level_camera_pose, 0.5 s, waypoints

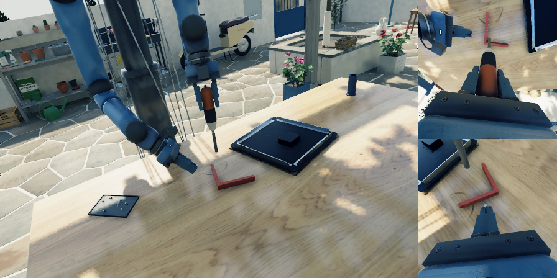R -141 513 728, 70 70 -11, -7 -8 -99, 2. L -49 297 739, 4 95 -30, 99 -1 11, 39. Base. Camera 1342, -8 49 87, 99 16 0
R465628432570570489493492401002 L488574435504595470599499511039 B500500500

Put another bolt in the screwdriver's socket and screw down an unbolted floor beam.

R483626437583553484481499402004 L488574435504595470599499511029
